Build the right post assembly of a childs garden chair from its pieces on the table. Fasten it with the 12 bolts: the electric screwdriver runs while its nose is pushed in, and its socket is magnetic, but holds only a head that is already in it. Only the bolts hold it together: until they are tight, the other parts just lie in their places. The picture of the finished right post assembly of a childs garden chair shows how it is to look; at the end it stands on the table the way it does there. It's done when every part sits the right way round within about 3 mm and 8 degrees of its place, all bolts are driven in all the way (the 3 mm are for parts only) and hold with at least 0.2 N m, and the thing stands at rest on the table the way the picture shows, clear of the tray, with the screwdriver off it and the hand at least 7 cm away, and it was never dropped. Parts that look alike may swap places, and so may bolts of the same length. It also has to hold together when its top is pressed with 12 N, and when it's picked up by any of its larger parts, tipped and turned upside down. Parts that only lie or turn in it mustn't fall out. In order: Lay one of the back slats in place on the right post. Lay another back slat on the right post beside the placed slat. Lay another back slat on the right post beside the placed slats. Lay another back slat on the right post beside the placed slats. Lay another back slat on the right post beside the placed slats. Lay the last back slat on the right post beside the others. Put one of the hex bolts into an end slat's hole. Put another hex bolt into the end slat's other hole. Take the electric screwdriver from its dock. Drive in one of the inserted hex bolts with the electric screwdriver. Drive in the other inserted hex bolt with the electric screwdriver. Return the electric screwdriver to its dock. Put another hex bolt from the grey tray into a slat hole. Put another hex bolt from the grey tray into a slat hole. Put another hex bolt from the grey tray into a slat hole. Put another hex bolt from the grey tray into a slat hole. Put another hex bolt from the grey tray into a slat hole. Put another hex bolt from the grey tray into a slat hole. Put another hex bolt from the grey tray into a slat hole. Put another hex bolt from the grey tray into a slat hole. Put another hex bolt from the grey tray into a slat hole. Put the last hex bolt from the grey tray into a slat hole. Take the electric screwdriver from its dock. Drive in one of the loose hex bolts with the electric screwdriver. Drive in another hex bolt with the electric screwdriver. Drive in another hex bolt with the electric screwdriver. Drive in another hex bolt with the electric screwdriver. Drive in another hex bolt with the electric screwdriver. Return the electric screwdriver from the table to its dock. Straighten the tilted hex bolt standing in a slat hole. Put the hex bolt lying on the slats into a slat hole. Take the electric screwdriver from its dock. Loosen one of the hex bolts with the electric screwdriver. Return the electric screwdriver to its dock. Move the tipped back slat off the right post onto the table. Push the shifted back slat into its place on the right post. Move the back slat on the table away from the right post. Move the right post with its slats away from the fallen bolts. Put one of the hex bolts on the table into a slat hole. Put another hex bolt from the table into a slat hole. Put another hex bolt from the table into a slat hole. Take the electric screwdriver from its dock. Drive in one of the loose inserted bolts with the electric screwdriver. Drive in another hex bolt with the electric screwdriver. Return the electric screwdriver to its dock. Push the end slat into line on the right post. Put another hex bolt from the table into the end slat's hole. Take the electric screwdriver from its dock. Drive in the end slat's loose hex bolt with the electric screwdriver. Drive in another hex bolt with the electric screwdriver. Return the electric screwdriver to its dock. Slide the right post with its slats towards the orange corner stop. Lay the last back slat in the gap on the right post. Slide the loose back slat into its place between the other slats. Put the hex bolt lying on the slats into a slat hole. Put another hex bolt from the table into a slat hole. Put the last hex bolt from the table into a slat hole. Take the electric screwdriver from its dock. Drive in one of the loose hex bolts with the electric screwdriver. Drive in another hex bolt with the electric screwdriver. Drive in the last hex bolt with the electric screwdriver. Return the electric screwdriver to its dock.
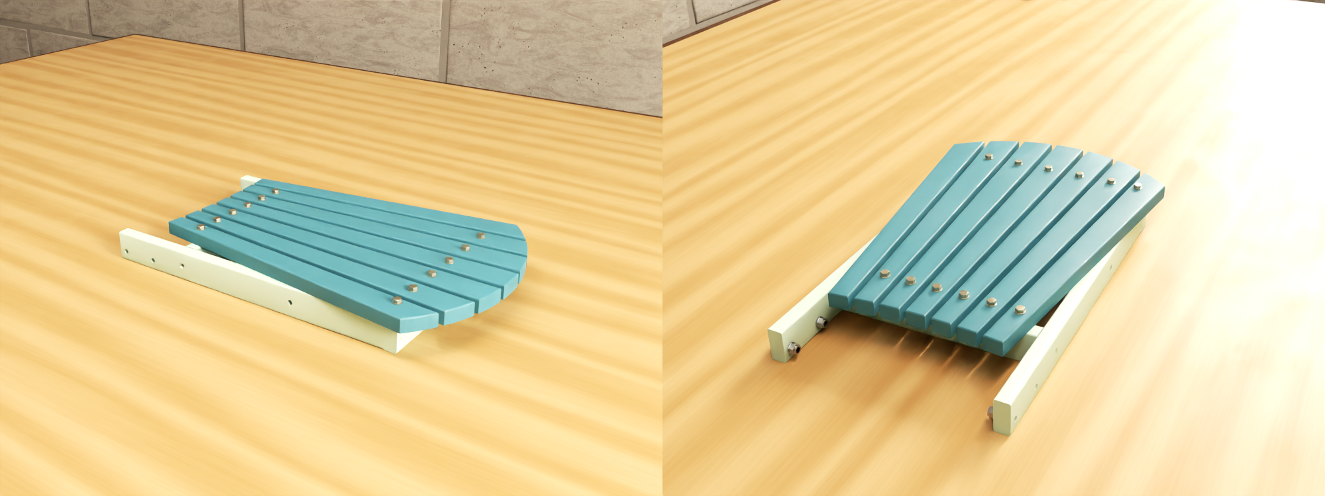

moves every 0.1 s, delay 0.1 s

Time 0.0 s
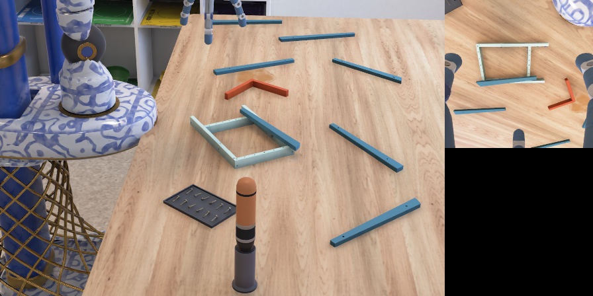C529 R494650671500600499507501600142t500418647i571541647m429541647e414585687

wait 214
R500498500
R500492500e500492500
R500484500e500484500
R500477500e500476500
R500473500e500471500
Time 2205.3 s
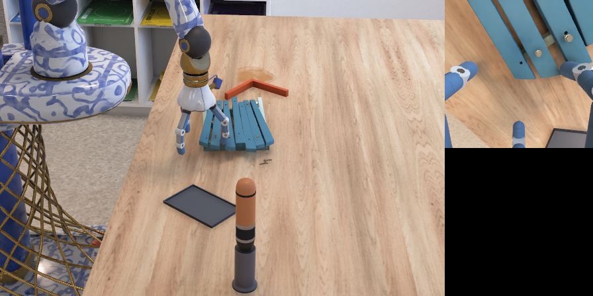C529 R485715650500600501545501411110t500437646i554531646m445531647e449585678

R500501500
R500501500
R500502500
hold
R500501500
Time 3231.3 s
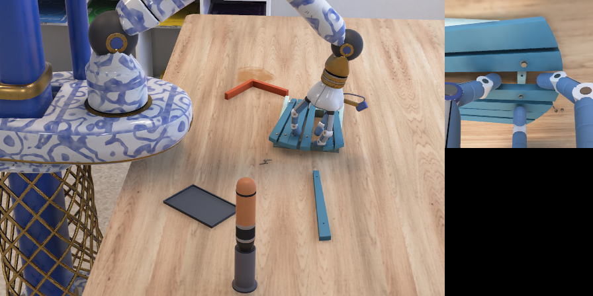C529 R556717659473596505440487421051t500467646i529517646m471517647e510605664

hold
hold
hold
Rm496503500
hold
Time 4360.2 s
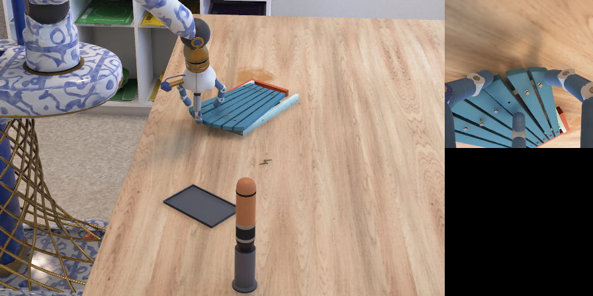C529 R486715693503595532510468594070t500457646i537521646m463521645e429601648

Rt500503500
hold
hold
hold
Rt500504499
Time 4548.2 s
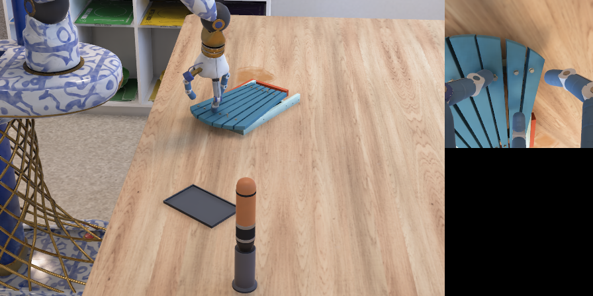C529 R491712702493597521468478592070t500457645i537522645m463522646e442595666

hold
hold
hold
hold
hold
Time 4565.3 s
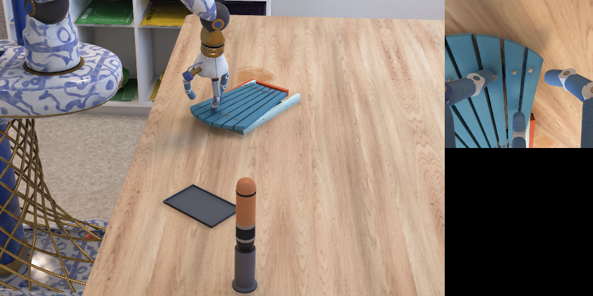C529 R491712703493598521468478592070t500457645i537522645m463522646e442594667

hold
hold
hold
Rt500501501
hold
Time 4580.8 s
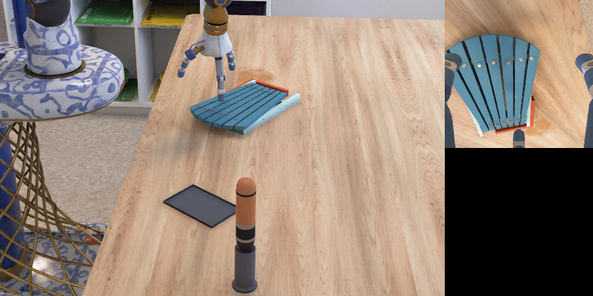C529 R495695693493598520468478592142t500418647i570541646m429541647e437586657

B523447499
B526441499
B528438500
B529437500
B528437499
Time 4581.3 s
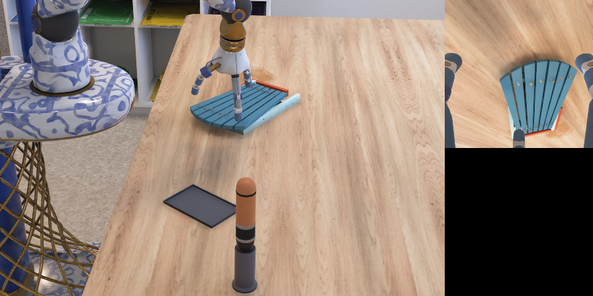C529 R505695666493598521468478592142t500418647i570541646m429541647e446586633

B527439499
B525444500
B523450500
B519457500
B515466500
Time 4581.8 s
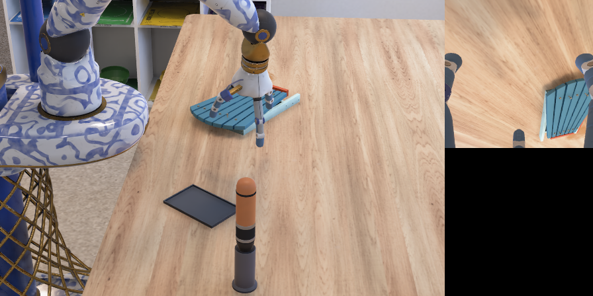C529 R516695635493598521468478592142t500418647i570541646m429541647e458586602

B511475500
B506487500
hold
hold
hold
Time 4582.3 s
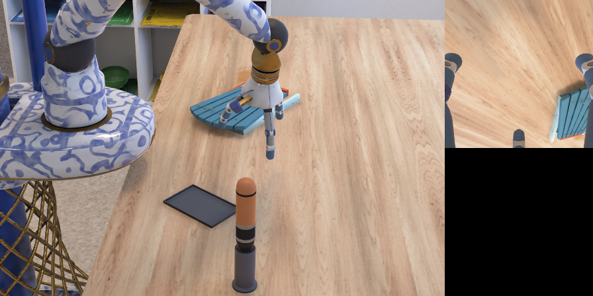C529 R520695624493598521468478592142t500418647i570541646m429541647e462586591

hold
hold
hold
hold
hold
hold
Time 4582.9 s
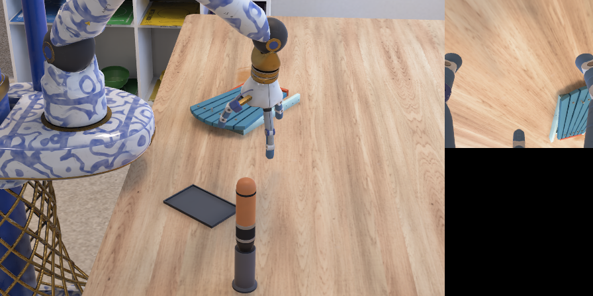C529 R520695624493598521468478592142t500418647i570541646m429541647e462586591

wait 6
Ri499499500m501500500
R499494497500501500500t500505500i495497500m504497500
R498486492499502500500m505497500
R497476487498503500500t500510500i492495500m508495500
R497469484497504500500t500509500i496497500m504498500
R497463480497505501500t500509500i493496500m507496500
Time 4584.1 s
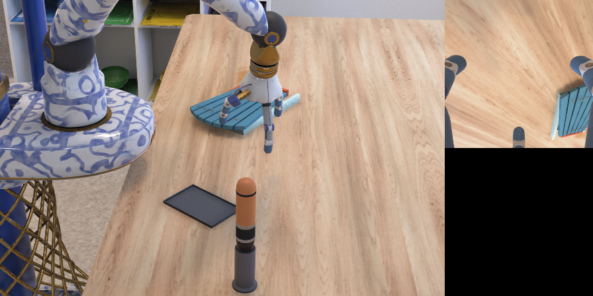C529 R520688620494598519471480594129t500427647i563536647m437536647e456581593

R497458477496506501500t500507500m509495500
R497456474496507501500t500506500i492496500m509495500
R496455472496507500500t500505500i490494500m509494500
R495461466496507500500t500506500i490494500m510494500
R494469459496507501500t500506500i490494500m510494500
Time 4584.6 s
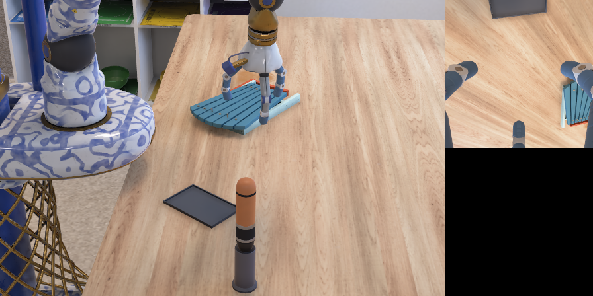C529 R519666606496599513482487598104t500438647i552530647m449529647e445573598

R493481452496507501500t500507500i496498500m508496500
R493492448496507500500t500507500i496498500m504498500
R492498447496507500500t500508500i496498500m502499500
R492500447496507500500t500498500m504498500
R492501447495507499500t500506499i485491498m515491497
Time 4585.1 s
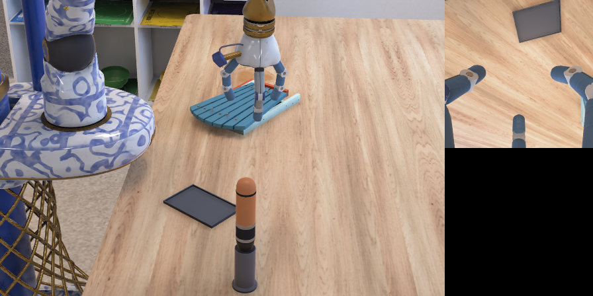C529 R516659581497600507495493600084t500449647i543525647m457525647e442574594

R492501447495507499500t500518497i474485493m526485493
R492500447496507499500t500525495i471483491m527484491e498510481
R493501448496506499500t500497500i511506502m488507502
R493501450497504499500i521512505
R494502454m478513505
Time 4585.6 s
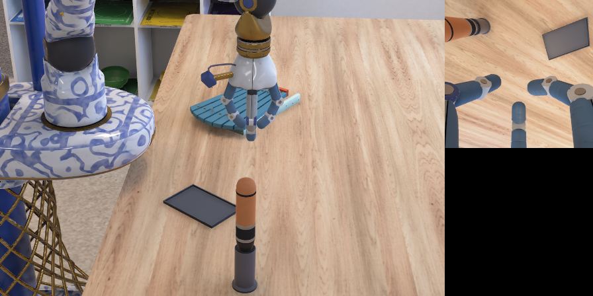C529 R514659553500600500507500600051t500461645i526515644m474515644e442580584

R494503458
R495503462
R495502467
R495502472
R496502477
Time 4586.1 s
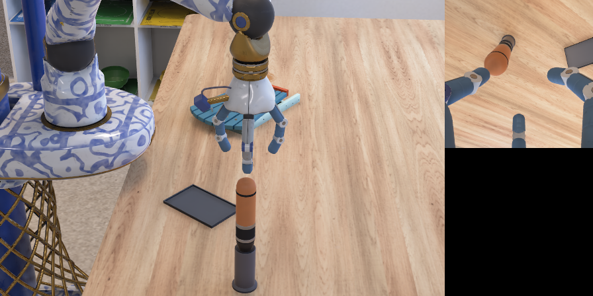C529 R512661532500600500507500600079t500452646i541524646m459524647e445588575

R497501481
R499500487
hold
hold
hold
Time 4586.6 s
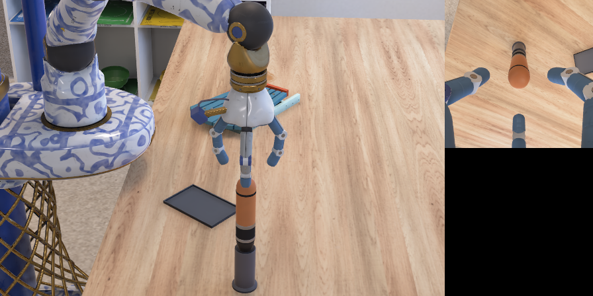C529 R512661525500600500507500600079t500452646i541524646m459524647e446591573

hold
R500500500
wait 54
R500504500501500503500
R501512500502500506500
R502522500503500507500
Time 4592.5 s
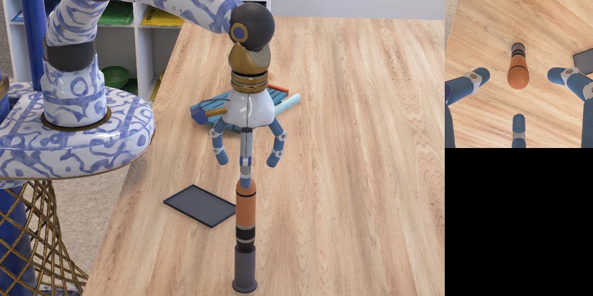C529 R512663526496600501507499600079t500452646i541524646m459524647e448593572

R502528500
R501530500t500505500i496498500m504497500
R500530501
R500529501t500510500i495497500m509495500
R500526500t500505500i496498500m505498500
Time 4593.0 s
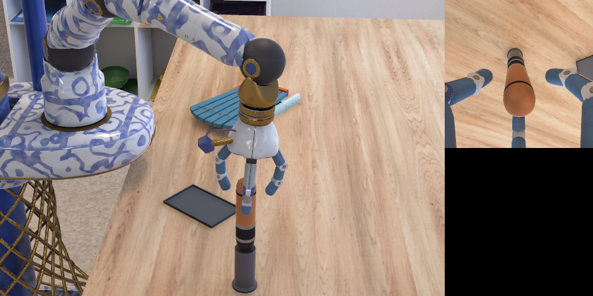C529 R512677526492600502507498600072t500456646i538522646m462522647e451598569

R500522500t500505500i496498500m505498500
R500518501i496498500
R500515501t500503499i496498499m505497499e499506495
R500512500t500509498i488493497m512493496
R500508500t500515496i482490494m519489493
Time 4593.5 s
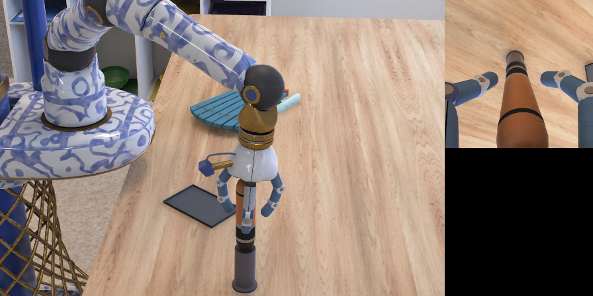C529 R512688526492600502507498600053t500465645i530518646m471517646e451602566

Rt500498501i502501501m497502501
Rm490505503
R500500500t500490503i511506504m488507504
Rt500496501i504502501
Rt500499500
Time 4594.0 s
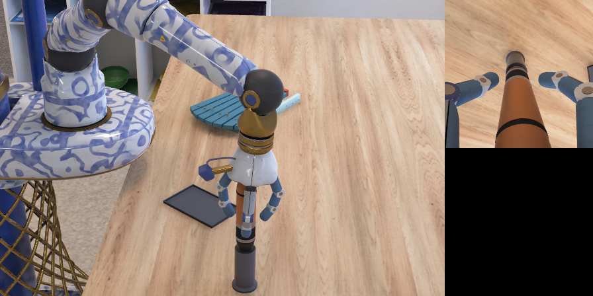C529 R512689526493600502507498600058t500463647i532518647m468519647e451602566

hold
R500501500
R500502500
R500502500
R500502500
R500502500
R500502500
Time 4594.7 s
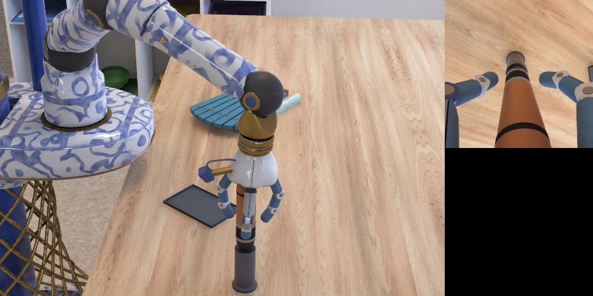C529 R512690526493600502507498600058t500463646i532518647m468519647e452602566

R500502500
R500503500
R499503500
R499503500
R500503500
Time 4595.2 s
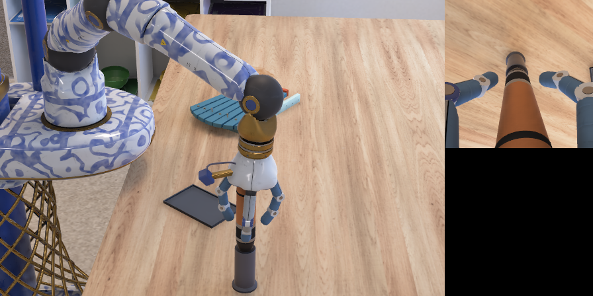C529 R512691526493600502507498600058t500463647i532518647m468519647e452603566

R500500500
hold
hold
hold
R500500500
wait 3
R500501500
R500502500
Rt500505500i495497500m505497500
Rt500511500i490494500m510494500
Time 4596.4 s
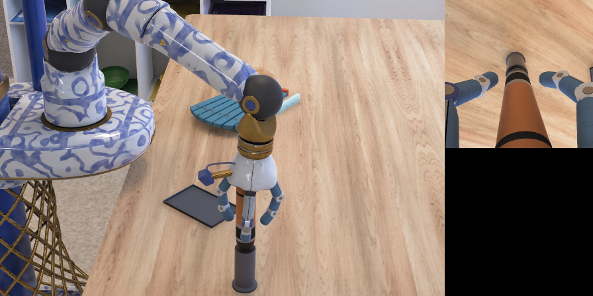C529 R512691526493600502507498600058t500463647i532518647m468519647e452603566

Rt500512500i490494500m511494500
Rt500512500i490494500m510494500
Rt500506498i492495497m508495497
R500502500t500513494i483490491m516490491
Rt500521489i474485483m524486484
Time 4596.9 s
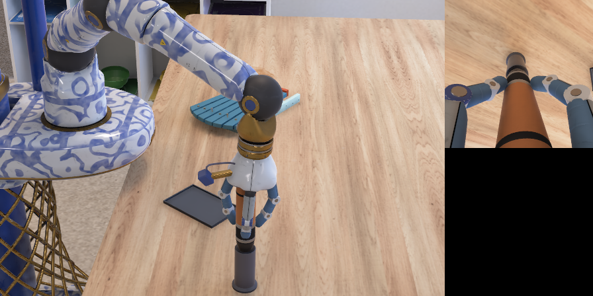C529 R512691526493600502507498600031t500475646i521512646m481511646e452603566

Rt500522489i473484483m524486484
hold
hold
hold
hold
hold
Ri475483483
Rm524487485
hold
hold
hold
hold
hold
Rm523487486
Ri475483483
hold
Ri475482483
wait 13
Ri475481482
hold
hold
Rm522487487
hold
hold
Rt500522489
hold
hold
hold
hold
hold
hold
hold
hold
hold
Ri475480482
hold
hold
hold
hold
hold
hold
R500500500
R500492500
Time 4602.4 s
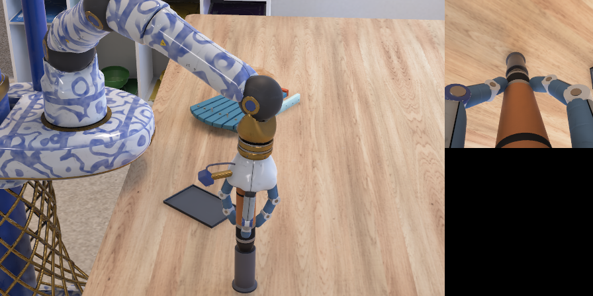C529 R512691526493600502508498600029t500476646i520511646m482510645e452603566

R500482500
R500468500m521487487
R500458501
R500451500
R501448502
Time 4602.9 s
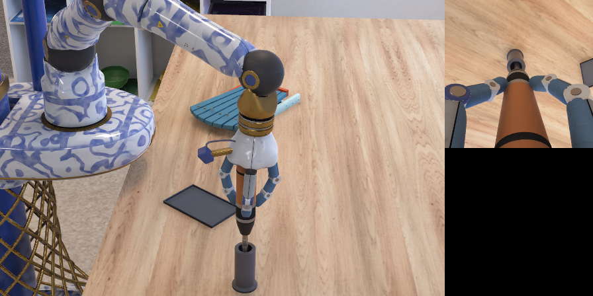C529 R512675526493600502507499600029t500476646i521510646m483511645e450597569

R508457514500499500500
R516470529500498500500i474482482m520486488
R523485541500497501500
R525494546500496501500
R526499548500496500500
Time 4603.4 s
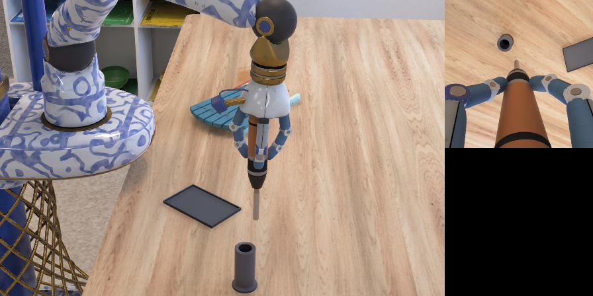C529 R519662541492600501503499600029t500476646i521510646m483511646e453590578

R526498548500496500500
R526498548501496500500
R527499547501496500500e512498512
R527499547500496500500t501522488m519486487
R526499548500496500500t501522488
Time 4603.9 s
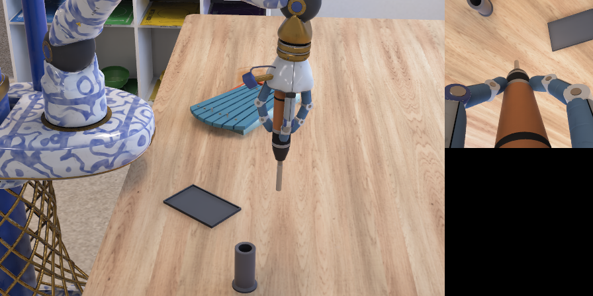C529 R531662564492600501497499600029t500476646i521510646m483511646e457588584

R522498550500495499500
R517499551501495499500
R512498553501496500500t501522489m519486488
R509498554500496500500t501522489
R507499555500496500500t501522489
